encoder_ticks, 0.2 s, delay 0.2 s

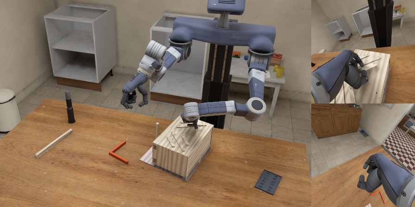R joints 9 94 -28 40 10 -100 66, 716 -243 515, 23 22 -95, 55 -84 -7, 12, tips 17 28 107, 17 66 107, 7 44 74, -10 40 66, -22 39 59. L joints -2 64 -77 65 104 -101 -78, 321 -59 200, -20 21 -96, 87 48 -7, 4, tips 18 -33 107, 18 -58 108, 7 -45 63, -10 -43 56, -21 -42 51. Torso joints 652. Base. Camera 1745 127 1230, -81 -23 -53, -28 96 2
2149,3120,1730,2505,2161,913,2799,12,17,28,107,17,66,107,7,44,74,-10,40,66,-22,39,59,2020,2780,1171,2784,3231,903,1164,4,18,-33,107,18,-58,108,7,-45,63,-10,-43,56,-21,-42,51,652,0,0,2048

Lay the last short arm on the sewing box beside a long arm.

2149,3120,1730,2505,2161,913,2799,12,17,27,107,17,65,107,7,44,73,-10,40,66,-22,39,58,1989,2765,1162,2759,3216,901,1115,0,18,-42,101,21,-47,102,7,-45,63,-10,-43,55,-21,-41,51,652,0,0,2048
